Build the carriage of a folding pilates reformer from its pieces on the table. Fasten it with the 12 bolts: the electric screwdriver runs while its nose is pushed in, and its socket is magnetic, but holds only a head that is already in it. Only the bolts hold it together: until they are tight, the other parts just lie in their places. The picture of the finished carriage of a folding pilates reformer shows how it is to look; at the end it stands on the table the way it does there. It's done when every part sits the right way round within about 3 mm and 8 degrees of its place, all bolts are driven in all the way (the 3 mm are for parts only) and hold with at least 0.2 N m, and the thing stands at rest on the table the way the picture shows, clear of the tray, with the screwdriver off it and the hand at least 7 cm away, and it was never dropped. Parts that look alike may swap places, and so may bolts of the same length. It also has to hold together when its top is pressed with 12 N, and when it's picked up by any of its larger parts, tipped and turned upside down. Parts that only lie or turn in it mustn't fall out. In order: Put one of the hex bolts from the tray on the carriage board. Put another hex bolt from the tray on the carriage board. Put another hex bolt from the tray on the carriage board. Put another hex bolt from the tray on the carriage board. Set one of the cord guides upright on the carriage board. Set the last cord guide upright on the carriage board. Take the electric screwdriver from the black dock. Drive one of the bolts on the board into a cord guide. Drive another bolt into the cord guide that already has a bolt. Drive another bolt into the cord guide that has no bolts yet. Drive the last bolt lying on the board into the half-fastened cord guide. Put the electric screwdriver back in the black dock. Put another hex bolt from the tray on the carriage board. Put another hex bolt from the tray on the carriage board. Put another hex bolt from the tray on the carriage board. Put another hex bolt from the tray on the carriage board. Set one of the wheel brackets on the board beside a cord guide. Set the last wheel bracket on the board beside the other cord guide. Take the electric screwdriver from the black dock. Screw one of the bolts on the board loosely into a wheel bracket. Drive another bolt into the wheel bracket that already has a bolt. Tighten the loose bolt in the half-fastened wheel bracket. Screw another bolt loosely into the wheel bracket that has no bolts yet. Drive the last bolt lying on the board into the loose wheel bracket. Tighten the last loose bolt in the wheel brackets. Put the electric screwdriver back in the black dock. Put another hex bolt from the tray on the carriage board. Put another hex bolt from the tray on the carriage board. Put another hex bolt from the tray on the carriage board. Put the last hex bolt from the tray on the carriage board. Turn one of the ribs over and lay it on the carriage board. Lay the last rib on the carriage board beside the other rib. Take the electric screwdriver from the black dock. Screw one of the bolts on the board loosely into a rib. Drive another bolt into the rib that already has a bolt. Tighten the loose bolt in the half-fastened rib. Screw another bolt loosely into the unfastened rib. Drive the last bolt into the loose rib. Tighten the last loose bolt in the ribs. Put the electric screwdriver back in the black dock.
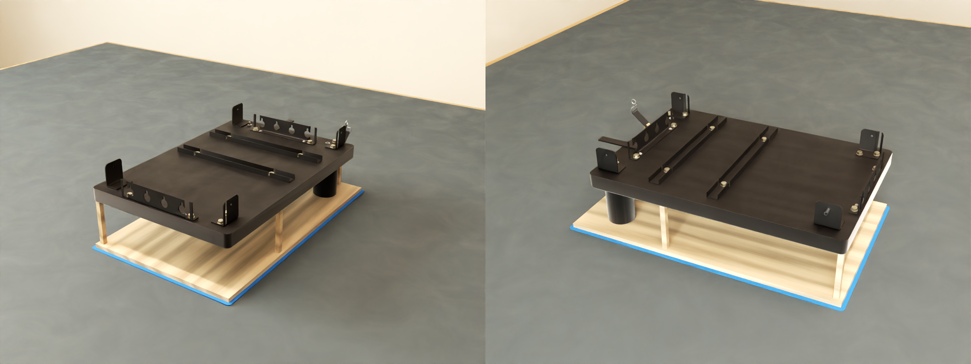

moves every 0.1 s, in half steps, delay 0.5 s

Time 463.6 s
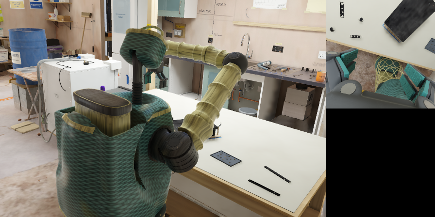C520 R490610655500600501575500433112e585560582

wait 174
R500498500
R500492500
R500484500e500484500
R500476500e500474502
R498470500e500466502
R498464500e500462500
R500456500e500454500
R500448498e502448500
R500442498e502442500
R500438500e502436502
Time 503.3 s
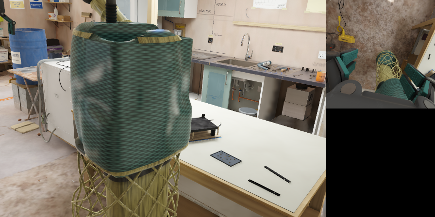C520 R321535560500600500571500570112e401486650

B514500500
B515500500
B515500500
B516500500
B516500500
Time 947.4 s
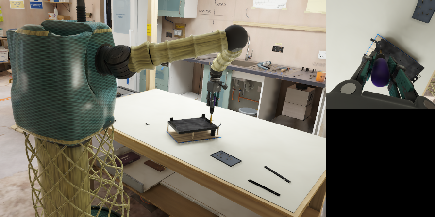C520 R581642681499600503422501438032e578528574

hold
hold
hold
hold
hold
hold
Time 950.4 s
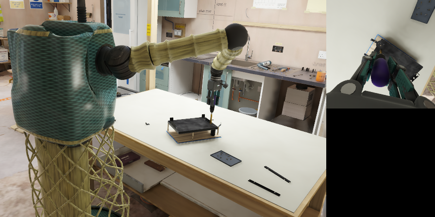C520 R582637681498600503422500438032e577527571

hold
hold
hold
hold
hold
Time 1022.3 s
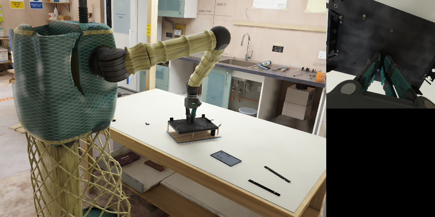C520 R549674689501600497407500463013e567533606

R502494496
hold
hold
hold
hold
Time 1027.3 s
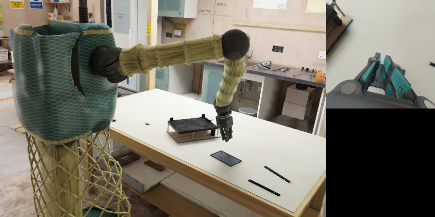C520 R597675620527592528569501427012e567533524

hold
R500500500
hold
hold
hold
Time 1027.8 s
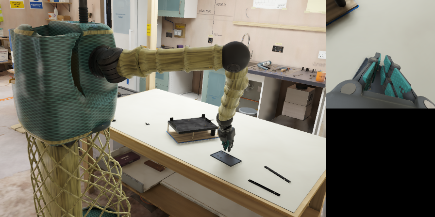C520 R598685617526589537581500442012e568541519

hold
hold
hold
hold
hold
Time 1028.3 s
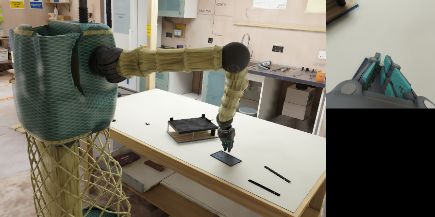C520 R599685617526589537581500441012e568542519

hold
R498500500502498498500
R496504500506498494500
R496508496512496492500
R496510494518494490500
R494512494518494490500
R496512494514496492500
R498510496508498494500
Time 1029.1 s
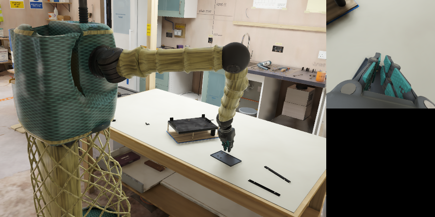C520 R598685617527588538582500442012e567545516

R498508498
R498506500
R498504500
hold
hold
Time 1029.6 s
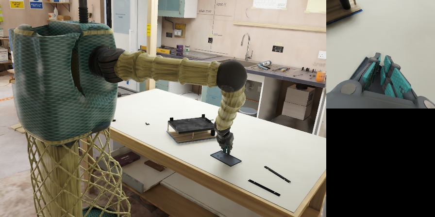C520 R598689615532580550584500446012e562559502

hold
hold
hold
hold
R498500500500500500494
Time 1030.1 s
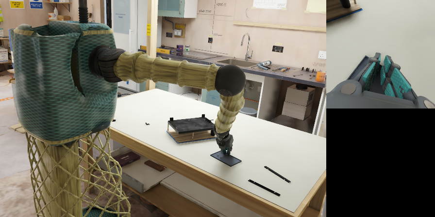C520 R598690615533580551584500446012e561560501

hold
R500500502
hold
hold
hold
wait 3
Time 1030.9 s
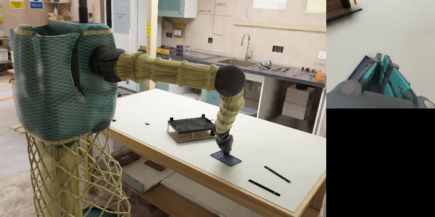C520 R598690615533580551584500446006e561560501

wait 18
R498498500
R498496500
R500492502
R500488502
R498480502
R496474502498504502500
R496466504496510504500e498482498
R496456512492520506500
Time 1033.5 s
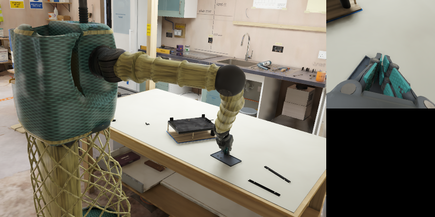C520 R598689615533580551584500446006e561559501

R492442518490530510500
R490430524486540516500
R486424528482546518500e519440554
R484426536482550518500
R483436544486550518500
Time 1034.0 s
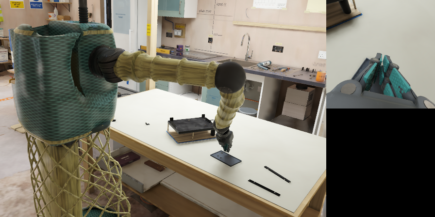C520 R597682616534581547581501441006e561555501

R479454560488548518500
R471472572490548516500
R463486586494550514500e528472628
R457494593496550514500
R457498595498550512500
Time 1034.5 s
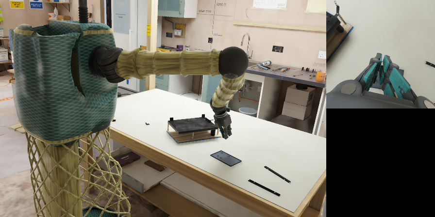C520 R594664623535591522550502414006e566540515

R459498597500548512500
R459498593500548510500
R459498591502548510500e503508600
R459500591504548508500
R461502587504548506500
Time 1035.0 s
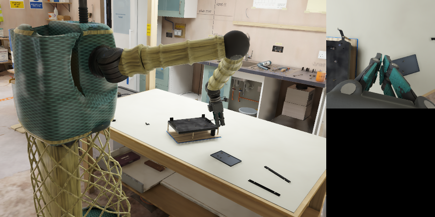C520 R585658645527596502505501400006e573531550

R463504582504548506500
R469504574506550508500
R473510560508552508500
R479518544508552506500
R482524536508552506500
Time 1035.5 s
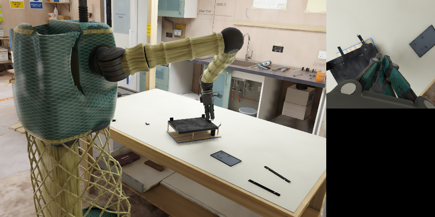C520 R575658671517598493459501409006e573533579

R488528530508548506500
R490530522508538504500
R492524514506526504500
R494518508504514502500
R498512504502506500500
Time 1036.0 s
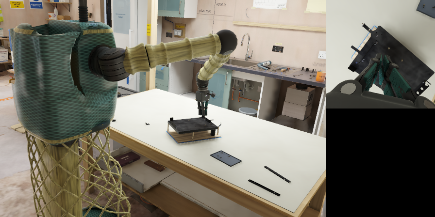C520 R567662688507600493421501439006e572538593

hold
R498500500
hold
hold
hold
